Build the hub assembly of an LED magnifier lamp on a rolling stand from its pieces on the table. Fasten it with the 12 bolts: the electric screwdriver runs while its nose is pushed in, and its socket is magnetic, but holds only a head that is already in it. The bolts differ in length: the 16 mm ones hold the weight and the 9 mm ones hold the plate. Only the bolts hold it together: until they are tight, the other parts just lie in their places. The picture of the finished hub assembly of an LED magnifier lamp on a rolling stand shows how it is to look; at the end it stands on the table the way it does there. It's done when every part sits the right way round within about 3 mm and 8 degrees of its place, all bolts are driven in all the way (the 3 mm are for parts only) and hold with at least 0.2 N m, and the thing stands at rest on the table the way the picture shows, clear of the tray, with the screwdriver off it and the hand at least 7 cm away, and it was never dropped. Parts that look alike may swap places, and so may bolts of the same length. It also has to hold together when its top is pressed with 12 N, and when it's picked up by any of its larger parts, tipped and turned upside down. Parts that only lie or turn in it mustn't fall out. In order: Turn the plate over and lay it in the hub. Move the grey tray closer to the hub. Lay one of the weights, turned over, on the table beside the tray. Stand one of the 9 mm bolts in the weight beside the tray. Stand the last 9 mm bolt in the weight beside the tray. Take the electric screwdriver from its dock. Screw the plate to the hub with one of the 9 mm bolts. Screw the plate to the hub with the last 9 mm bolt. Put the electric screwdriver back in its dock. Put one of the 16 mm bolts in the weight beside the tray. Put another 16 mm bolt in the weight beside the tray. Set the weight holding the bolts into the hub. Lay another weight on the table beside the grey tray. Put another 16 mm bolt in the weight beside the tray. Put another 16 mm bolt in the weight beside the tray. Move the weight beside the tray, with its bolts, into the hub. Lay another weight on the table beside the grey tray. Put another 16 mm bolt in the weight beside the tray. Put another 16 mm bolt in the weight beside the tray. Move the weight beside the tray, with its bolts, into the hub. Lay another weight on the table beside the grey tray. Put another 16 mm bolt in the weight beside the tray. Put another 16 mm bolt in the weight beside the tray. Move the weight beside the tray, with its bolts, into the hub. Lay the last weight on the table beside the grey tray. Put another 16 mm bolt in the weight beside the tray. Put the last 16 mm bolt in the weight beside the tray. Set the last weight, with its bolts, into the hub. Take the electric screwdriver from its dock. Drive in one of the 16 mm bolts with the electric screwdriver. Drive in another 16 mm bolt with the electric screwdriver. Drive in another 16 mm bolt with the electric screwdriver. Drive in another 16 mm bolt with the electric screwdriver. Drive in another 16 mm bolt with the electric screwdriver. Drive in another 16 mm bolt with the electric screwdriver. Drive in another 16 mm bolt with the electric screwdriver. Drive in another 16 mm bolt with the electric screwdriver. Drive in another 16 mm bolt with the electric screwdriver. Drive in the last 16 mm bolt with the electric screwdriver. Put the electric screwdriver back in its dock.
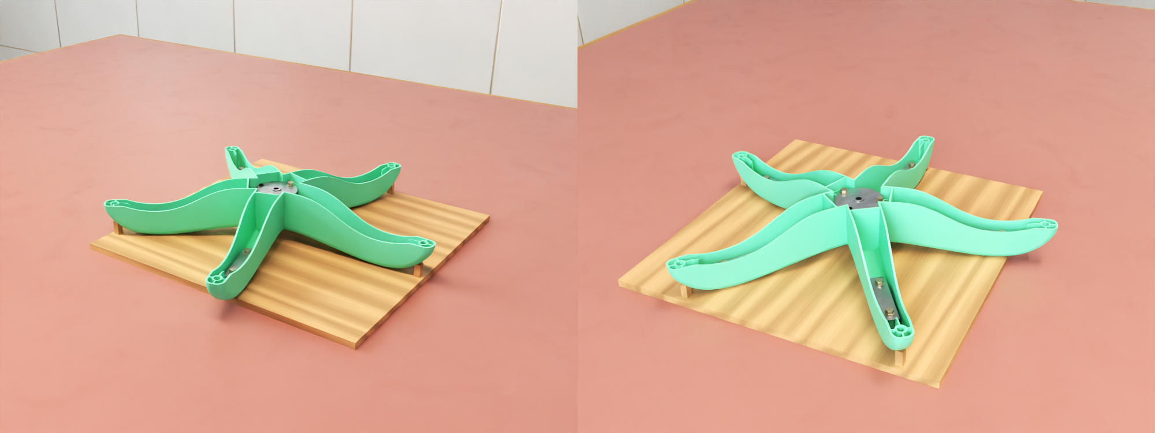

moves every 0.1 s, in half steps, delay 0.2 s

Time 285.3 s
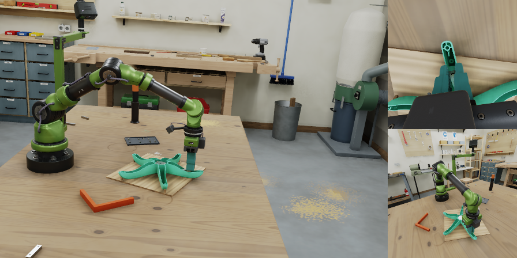C518 R507644594500600500488500401011e435556588

hold
hold
R500500500
hold
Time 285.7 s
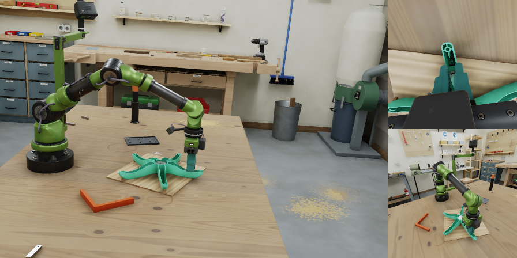C518 R507645594500600500488500401011e436557588

hold
hold
R500500500500500500514
R500500500500500500504
